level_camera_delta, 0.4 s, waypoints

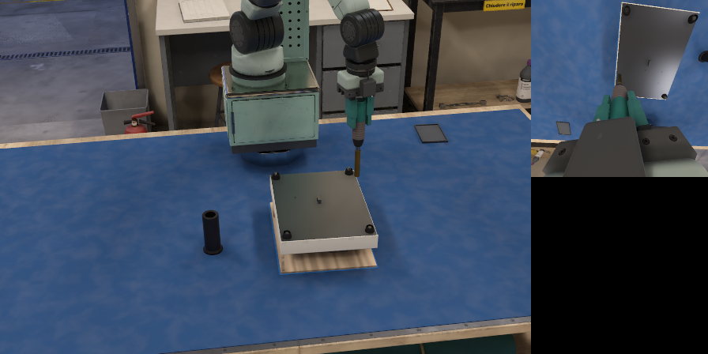R 198 740 1461, 1 100 -1, -93 1 -35, 30. Camera 1024, -1 52 85, 100 3 0

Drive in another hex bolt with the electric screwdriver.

R496500568500496501490
